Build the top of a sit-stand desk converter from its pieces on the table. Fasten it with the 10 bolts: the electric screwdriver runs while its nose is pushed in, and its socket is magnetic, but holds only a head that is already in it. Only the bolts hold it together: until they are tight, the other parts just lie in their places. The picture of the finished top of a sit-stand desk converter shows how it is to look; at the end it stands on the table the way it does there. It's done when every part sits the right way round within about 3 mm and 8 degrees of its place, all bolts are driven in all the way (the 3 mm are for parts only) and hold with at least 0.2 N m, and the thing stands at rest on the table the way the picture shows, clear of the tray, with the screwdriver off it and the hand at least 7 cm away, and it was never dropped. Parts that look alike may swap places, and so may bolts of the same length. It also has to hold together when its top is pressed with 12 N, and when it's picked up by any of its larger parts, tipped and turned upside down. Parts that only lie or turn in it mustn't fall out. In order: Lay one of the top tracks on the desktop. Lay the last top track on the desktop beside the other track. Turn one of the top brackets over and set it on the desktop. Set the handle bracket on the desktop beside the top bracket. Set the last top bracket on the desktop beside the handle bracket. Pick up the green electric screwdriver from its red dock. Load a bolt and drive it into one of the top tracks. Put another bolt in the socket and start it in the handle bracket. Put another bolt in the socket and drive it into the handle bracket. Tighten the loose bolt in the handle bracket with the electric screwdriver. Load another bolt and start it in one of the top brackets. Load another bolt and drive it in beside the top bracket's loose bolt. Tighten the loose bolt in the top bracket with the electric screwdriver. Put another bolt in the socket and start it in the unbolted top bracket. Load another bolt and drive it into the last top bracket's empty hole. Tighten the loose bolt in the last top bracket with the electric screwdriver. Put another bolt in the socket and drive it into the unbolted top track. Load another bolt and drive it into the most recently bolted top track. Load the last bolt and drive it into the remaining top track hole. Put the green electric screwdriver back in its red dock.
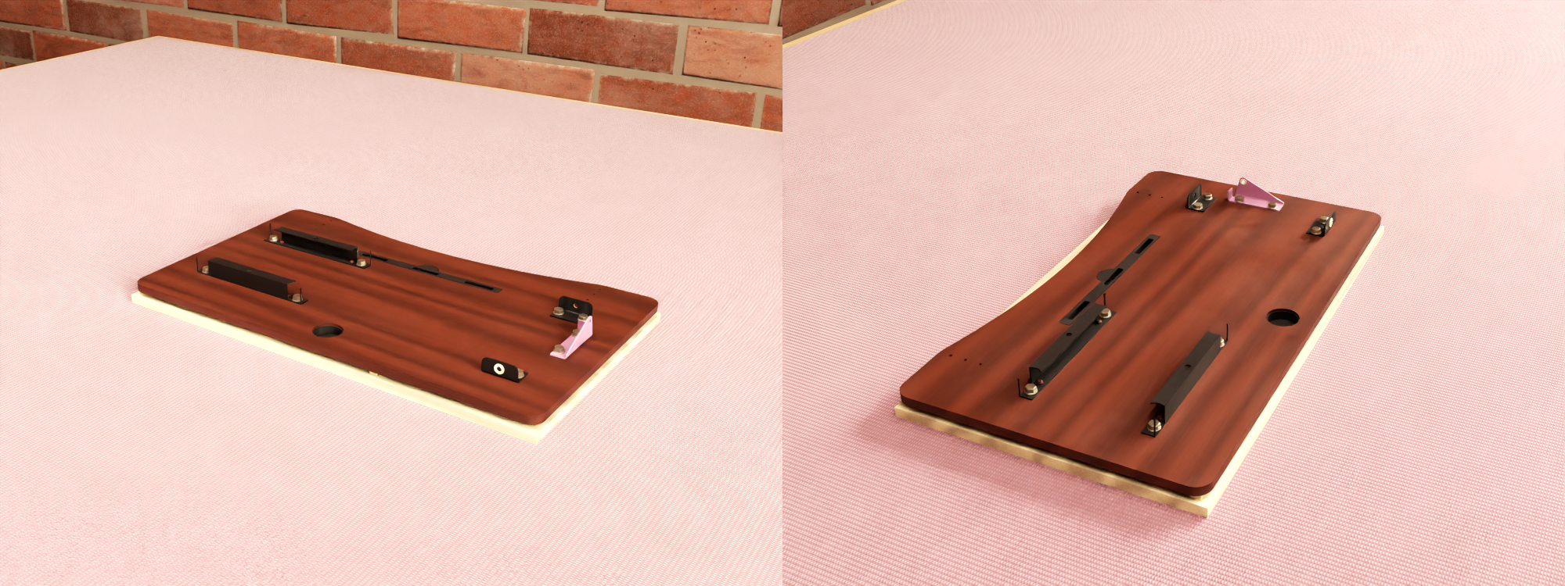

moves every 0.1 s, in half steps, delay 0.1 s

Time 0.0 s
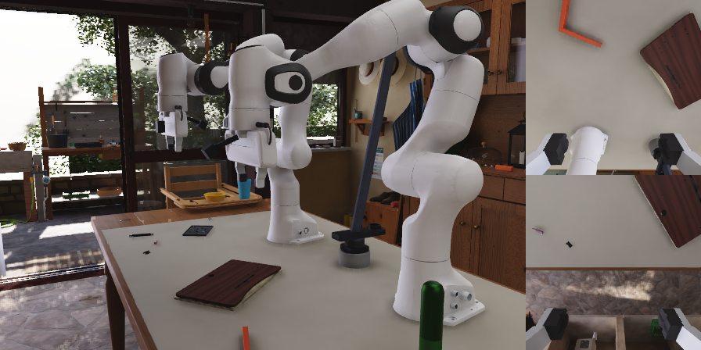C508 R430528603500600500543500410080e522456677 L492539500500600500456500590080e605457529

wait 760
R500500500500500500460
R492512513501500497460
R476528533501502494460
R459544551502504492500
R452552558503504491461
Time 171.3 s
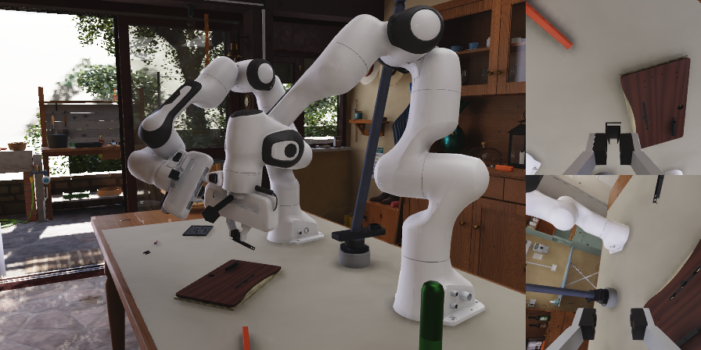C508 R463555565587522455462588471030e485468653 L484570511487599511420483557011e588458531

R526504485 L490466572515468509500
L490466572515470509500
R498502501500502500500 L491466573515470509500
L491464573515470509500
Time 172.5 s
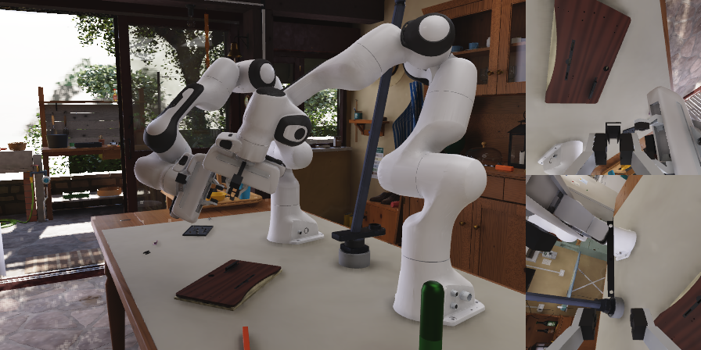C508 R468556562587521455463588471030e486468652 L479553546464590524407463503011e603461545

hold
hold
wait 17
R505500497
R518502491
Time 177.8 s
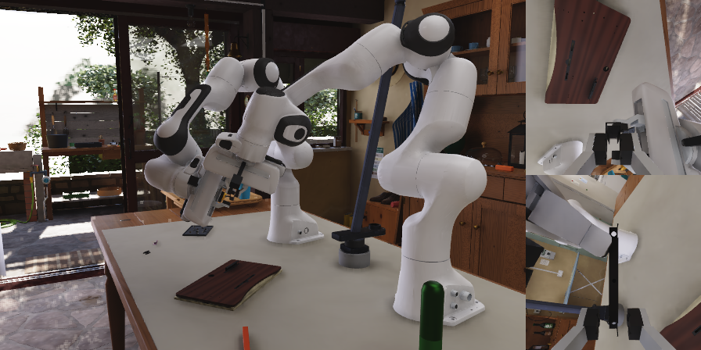C508 R477557558587521454463588470024e488467651 L478553546464590524407463503011e603461545

hold
R500500500500500500497
hold
R500500500500500500497
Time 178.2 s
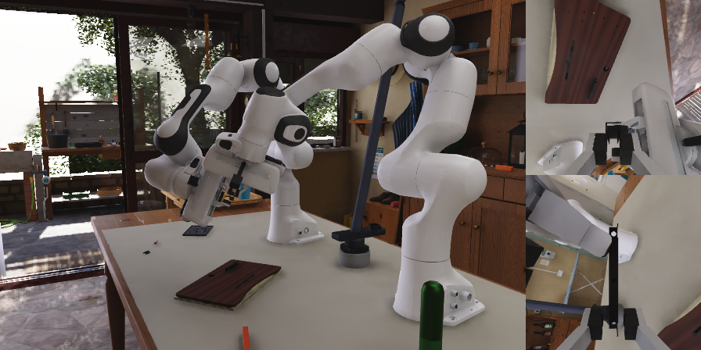C508 R477557558587521454463588470018e488467651 L478553546464590524407463503011e603461545

hold
R500500500500500500497
hold
R500500500500500500497
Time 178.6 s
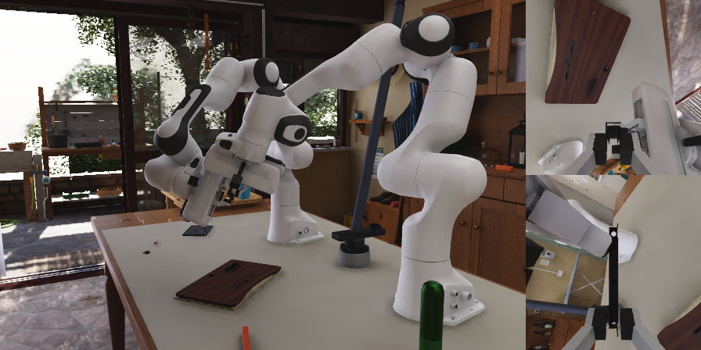C508 R477557558587521454463588470012e488467651 L478553546464590524407463503011e603461545

hold
R500498500500500500497
hold
hold
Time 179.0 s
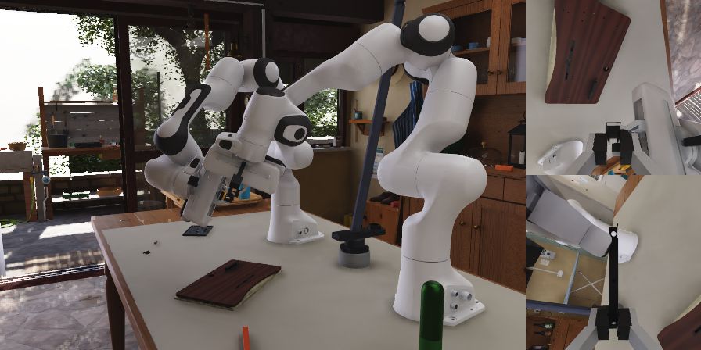C508 R477557558586521454463588470007e488467651 L478553546464590524407463503011e603461545

R500500500 L500500500
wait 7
L500500500500500500518
hold
hold
hold
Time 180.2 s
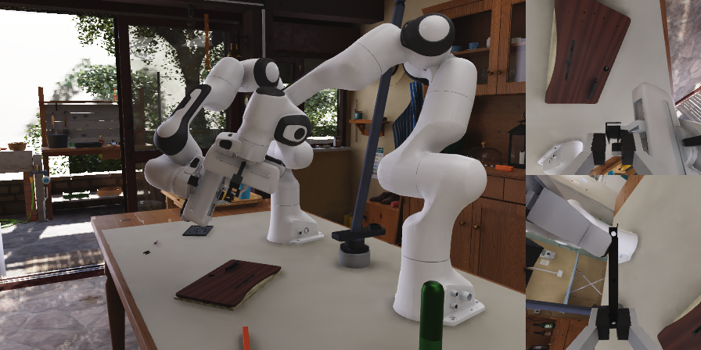C508 R477557558586521454463588470007e488467651 L478553546464590524407463503027e603461545

hold
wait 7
L502492499
L508478494
L515462490
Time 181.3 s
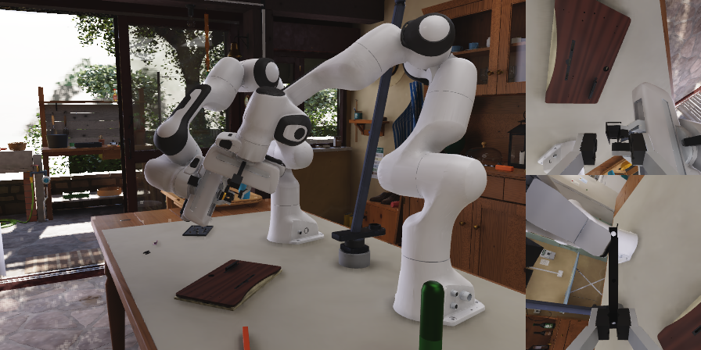C508 R477557558587521454463588470007e488467651 L479552546464590524407463503029e603461545

L520450487e549518527
L520448487
L517458489
L511474491
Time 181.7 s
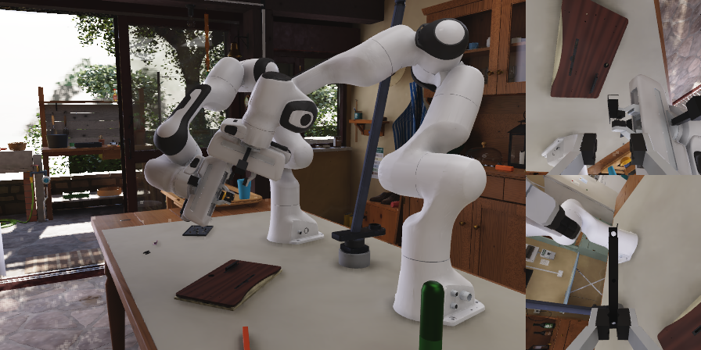C508 R477557558587521454463588470007e488467651 L483542543464590524407462502029e614466550

hold
hold
hold
L500500500
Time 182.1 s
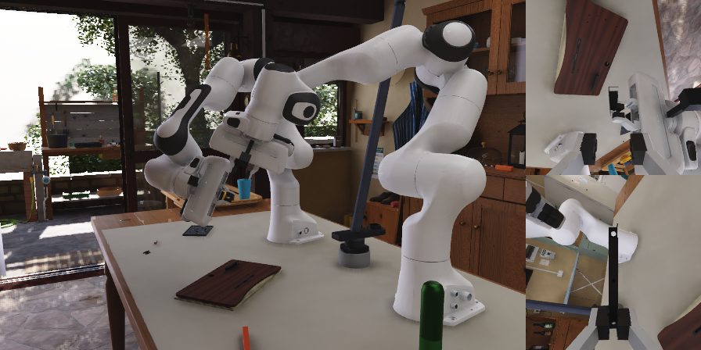C508 R477557558587521454463588470007e488467651 L484539542464590524407463503029e615466551

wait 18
R500502500498498504500 L499500491500500500529
R502510503492494513500 L497502466499500498500
R505516504486488519500 L495506438498500497500
R506522506484484523500 L493506416497500495500
R504524507482482527500 L491506403496500493500
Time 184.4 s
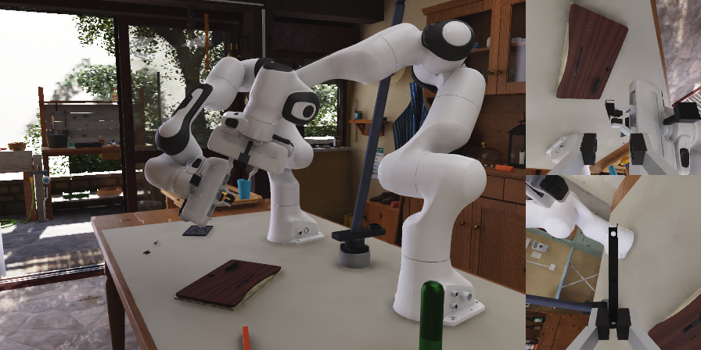C508 R477560558587526458457581461007e489467650 L483540533466591523407464503029e611464548

R504522507482482527500 L495508398496498493500
R504520507483482525500 L501508399496498493500e463488484
R507522507483480525500 L509508401496500493500
R507522507483480525500 L519508401496500493500
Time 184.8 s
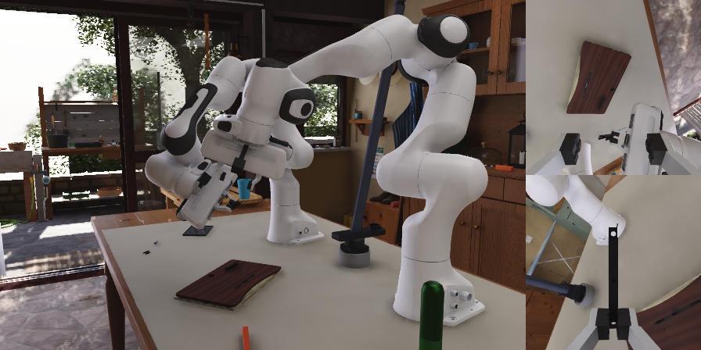C508 R478564560586538465449565444007e490467650 L483542512470593520405469504058e603461544

R508522504485478524500 L526508401496498493500
R506522506484478523500 L533508404496498493500
R506522506484476523500 L540510409496500493500
R504522507484476523500 L545510413494500494500
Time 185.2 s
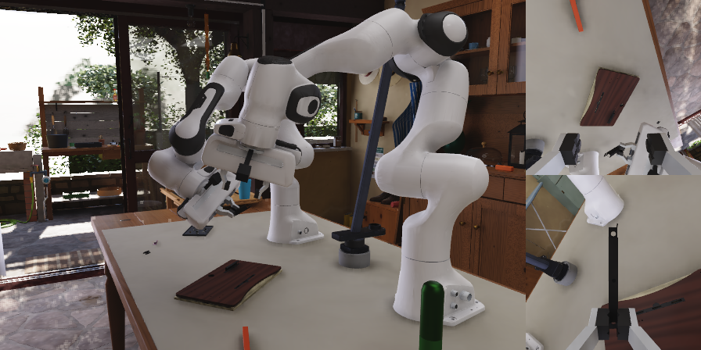C508 R480569561584548473449550430007e491467649 L488543493475595518404473505058e600460540

R506522506485476522500 L549510415493498493500e488498496
R504524507485474522500 L551510414494498492500
R504522507484474520500 L553510413496500493500
R504520507486474519500 L551510411496500493500
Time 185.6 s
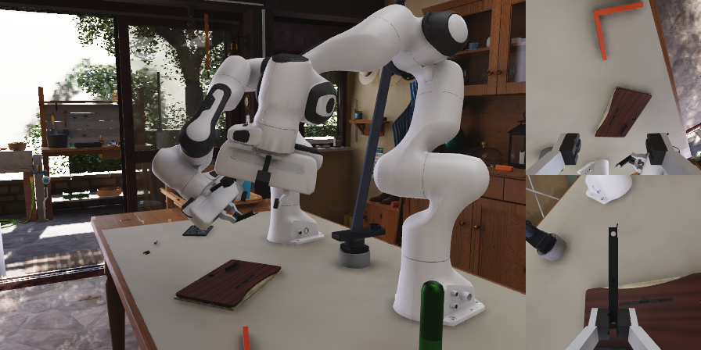C508 R481574563579559483459530414007e492467648 L500546472480597514402479506058e597459537

R504522507486472519500 L551510414496500493500
R506522506486470519500 L551510414496498493500
R504522507487472516500 L550510412493498493500
R504522507488470515500 L551510411493500493500
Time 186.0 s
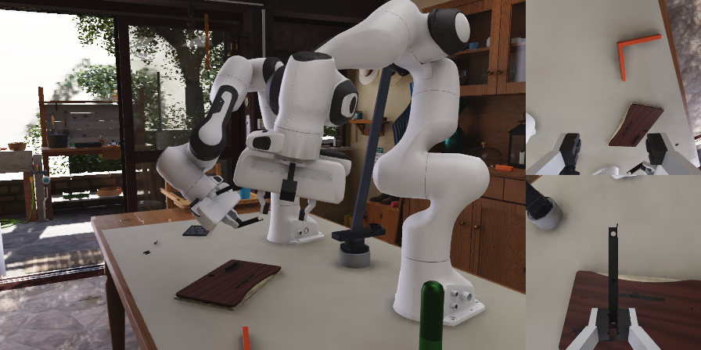C508 R482578564574567491473517405007e493467647 L510548456484598512402483506058e595458532

R504522507489470517500 L555510413496500493500
R506522506488470515500 L559508418496500493500
R504522507488470515500 L563508425493500493500
R506522508490468514500 L568508429493498493500
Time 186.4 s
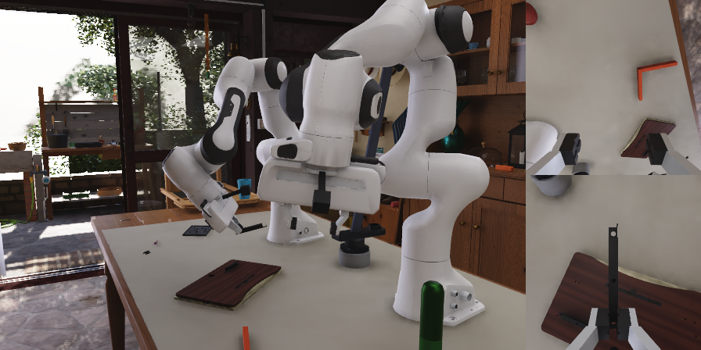C508 R483584566566575501497505400007e493468645 L523550435489599508401489507058e592456523

R506520506490466514500 L575508432496498493500
R506522506491466511500 L579506438496500493500e495500484
R506522506491468511500 L585506447496500493500
R504522507492468510500 L586506453493500493500
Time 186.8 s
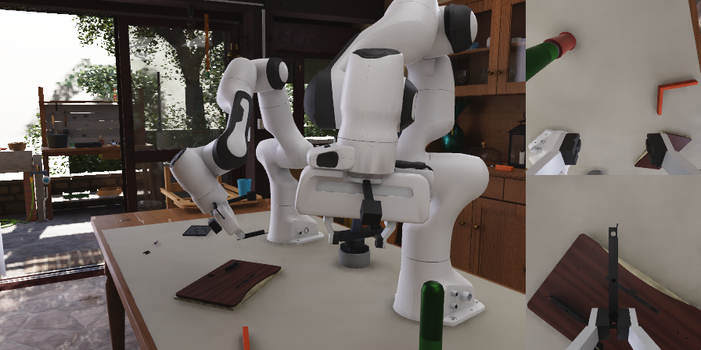C508 R484588567558581510519498402007e494468644 L538551423493600505401493507058e592456519

R504520507493466512500 L590508458493498493500
R503520508495466511500 L581506466496498493500
R504520507494466509500 L564504474497500495500
R502522506496466508500 L542502484
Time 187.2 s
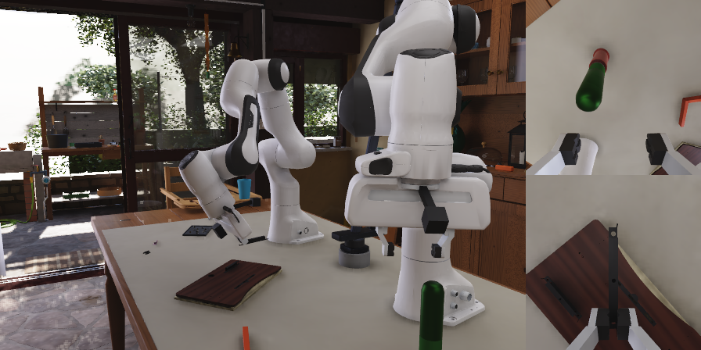C508 R485593569547586520546495411007e494470641 L558553413498600501400498507058e593456517

R504522507497464507500 L520500494
R506520506497464507500
R506520506496464505500
R504522507498464504500
